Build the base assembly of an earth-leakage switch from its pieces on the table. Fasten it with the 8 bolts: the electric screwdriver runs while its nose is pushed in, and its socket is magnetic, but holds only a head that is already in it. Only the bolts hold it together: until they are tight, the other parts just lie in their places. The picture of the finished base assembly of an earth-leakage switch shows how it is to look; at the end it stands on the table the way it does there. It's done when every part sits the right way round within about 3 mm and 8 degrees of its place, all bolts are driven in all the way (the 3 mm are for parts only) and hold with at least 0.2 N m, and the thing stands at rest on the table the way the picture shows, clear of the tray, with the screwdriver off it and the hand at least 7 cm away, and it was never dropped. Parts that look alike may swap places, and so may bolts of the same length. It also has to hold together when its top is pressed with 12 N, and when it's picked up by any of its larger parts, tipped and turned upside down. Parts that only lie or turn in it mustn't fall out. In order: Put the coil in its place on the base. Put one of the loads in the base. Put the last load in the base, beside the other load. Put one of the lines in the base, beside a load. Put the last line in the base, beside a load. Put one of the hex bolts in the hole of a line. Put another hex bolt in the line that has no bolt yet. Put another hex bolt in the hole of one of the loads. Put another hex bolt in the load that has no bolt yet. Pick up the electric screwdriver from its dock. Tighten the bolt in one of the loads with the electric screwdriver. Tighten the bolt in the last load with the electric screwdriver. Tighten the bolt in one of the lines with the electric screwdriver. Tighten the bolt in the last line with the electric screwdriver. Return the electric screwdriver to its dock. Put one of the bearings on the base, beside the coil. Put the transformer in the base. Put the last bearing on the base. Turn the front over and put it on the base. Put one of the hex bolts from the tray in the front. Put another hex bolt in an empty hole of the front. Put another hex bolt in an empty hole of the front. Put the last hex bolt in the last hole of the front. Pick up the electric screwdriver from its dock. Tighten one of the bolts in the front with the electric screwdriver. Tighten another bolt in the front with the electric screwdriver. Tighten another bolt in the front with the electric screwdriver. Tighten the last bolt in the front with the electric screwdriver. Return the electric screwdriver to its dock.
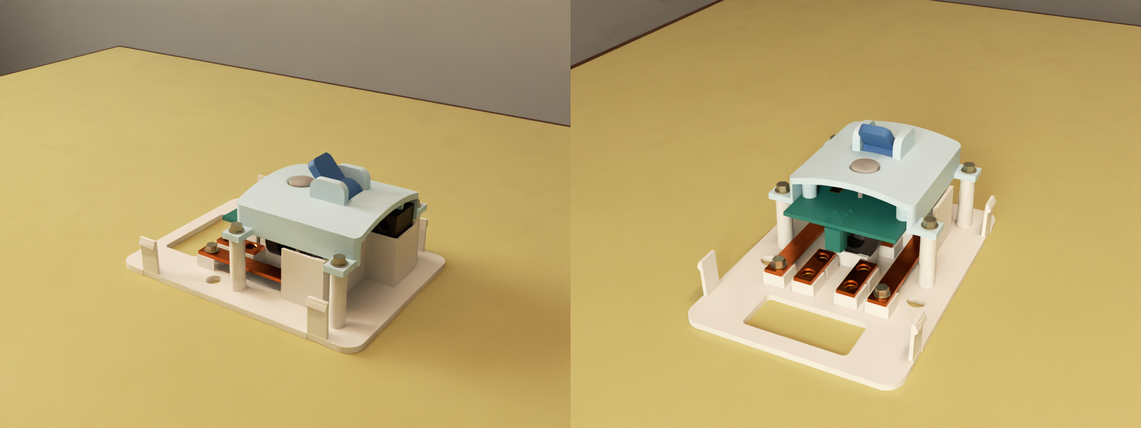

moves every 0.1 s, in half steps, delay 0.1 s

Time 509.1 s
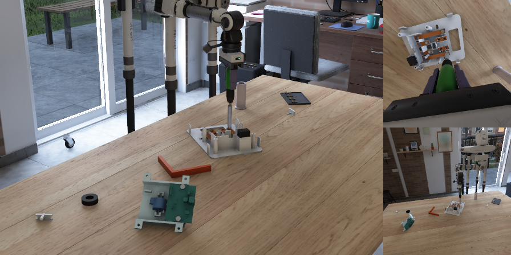C523 R533654714500600499470501595034e475591784

R501502503503538499500
R501502503503540499500
R501502503503540499500
R501504503503538499500e500494500
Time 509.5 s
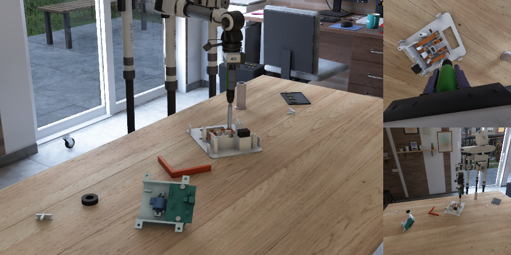C523 R533654714500600499501501600034e475590784

R501504503503538499500
R501502503503540499500
R501504503503530499500
R501504503503514499500
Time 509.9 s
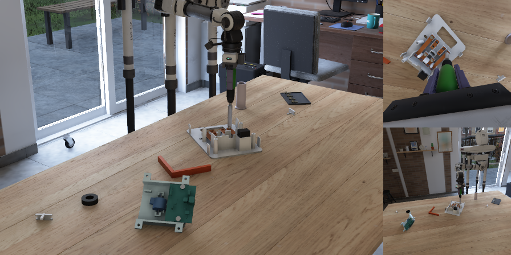C523 R533654714500600499528501596034e475589784

R499506502
R499510502
R500510500503502499500
hold
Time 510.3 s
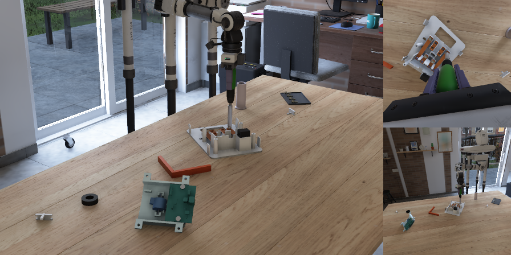C523 R533654715500600498530501595034e475590784

hold
R501508503
hold
hold
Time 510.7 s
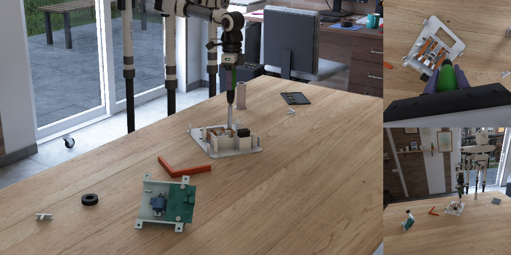C523 R533655715500600498531502595034e475590784

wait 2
R500504500
R499500502
R499496502
hold
R502500501
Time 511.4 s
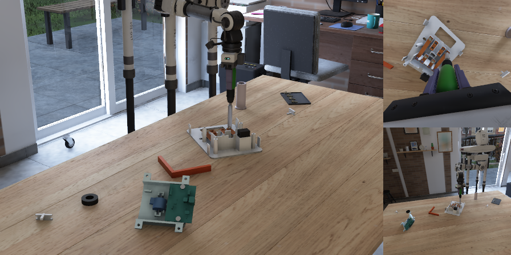C523 R533654715500600498531501595034e475590784

R500504500
R500508500
R500512500
R500514500
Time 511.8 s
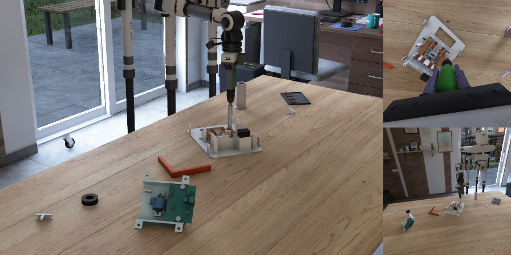C523 R533654714500600499531501595034e475590784

hold
R502508501
Re503498499
R501508503
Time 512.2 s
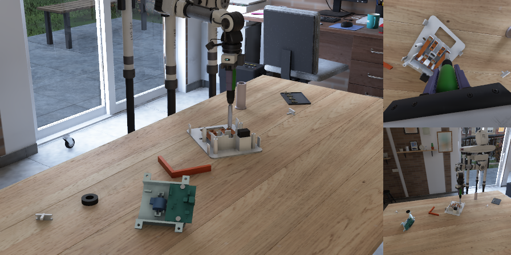C523 R533655714500600499531501595034e475590784

hold
R499510502
R497510501
hold
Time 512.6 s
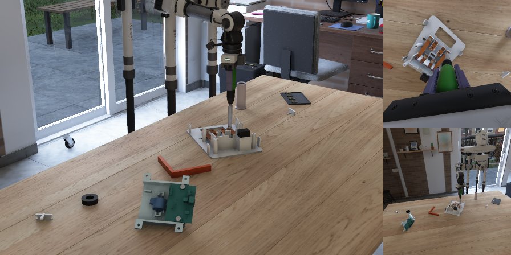C523 R533655715500600498531501595034e475590784

hold
R500510500
hold
R502510501
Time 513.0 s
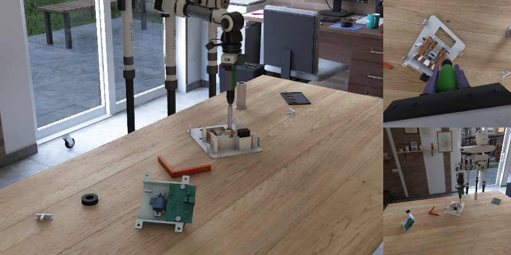C523 R533655714500600499531501595034e475590784

hold
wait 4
R499506502
R499500502
R499492502
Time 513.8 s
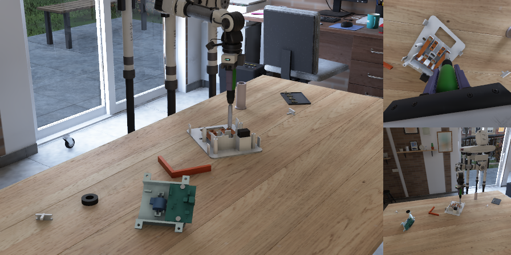C523 R533655714500600499531501595034e475590784

R499484502
R496480502
R486480504
R480484507
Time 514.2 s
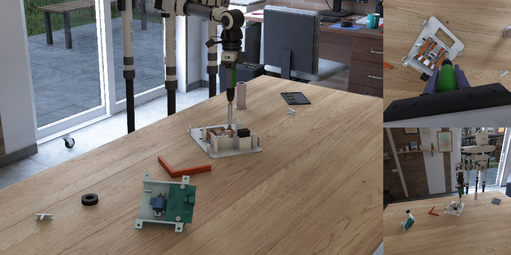C523 R533652715500600500531500595034e474588785

R480488507
R488492505e491490508
R494496503
hold
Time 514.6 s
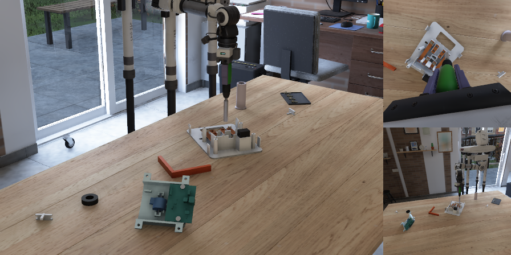C523 R529650716501600500531500595034e472587787

hold
hold
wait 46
R502498492
R506500485
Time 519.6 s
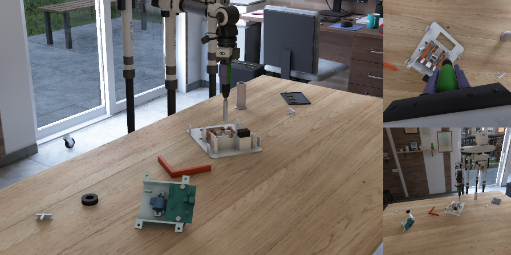C523 R529650716500600500531500595034e473587786

R508502477
R510504471
R509508475
R506512485499500502500
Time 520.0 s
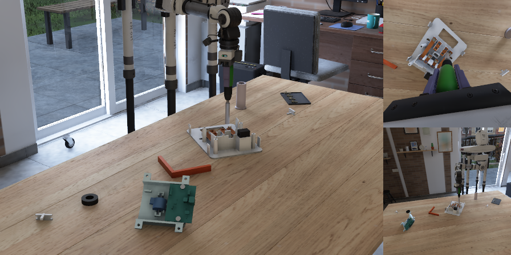C523 R531651711500600500531500595034e476588784

R504514493
R501516498
R501512503
R501506505
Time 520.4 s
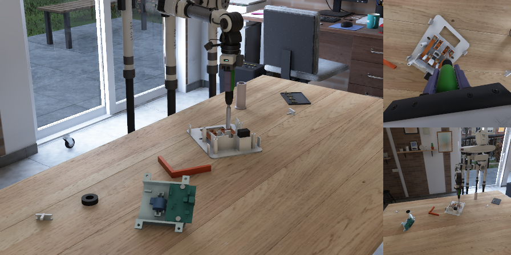C523 R532655710500600499531501595034e478590782

R503500506
R502498508
R500498507
R501498505
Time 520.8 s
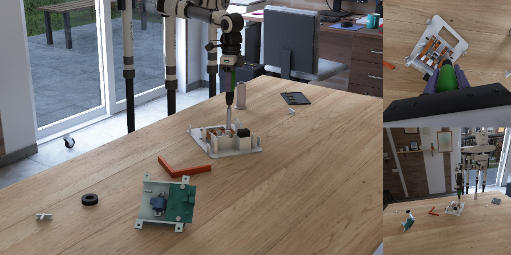C523 R532655711500600499531501595034e477591783

hold
R501498503
R500494500e499492502
R498488499
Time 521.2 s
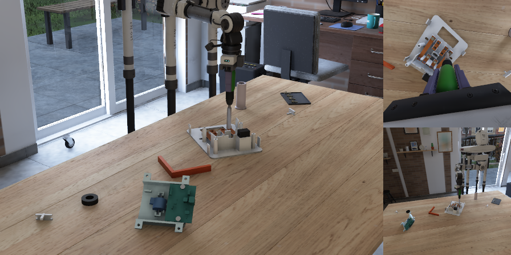C523 R532655712500600499531501595034e477590783

R499484497
R499484497
R497484501
R494484506
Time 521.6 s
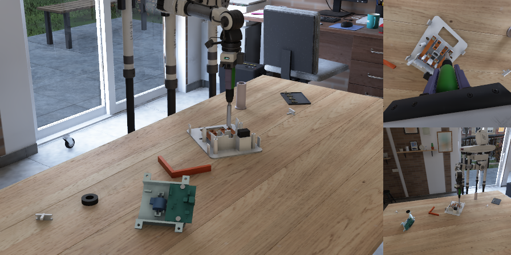C523 R532652711500600500531500595034e477589783

R490488513
R489492519
R491494520
R491494516
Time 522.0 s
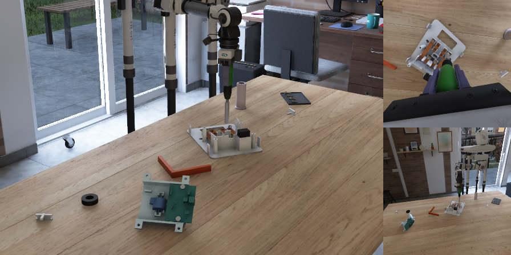C523 R530650715500600499531501595034e473588785

R494496510
Re497492505
hold
hold
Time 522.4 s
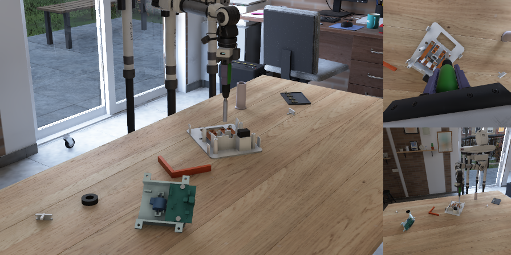C523 R529650716500600499531501595034e472587786

hold
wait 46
R503498499
R506500497
R508502498
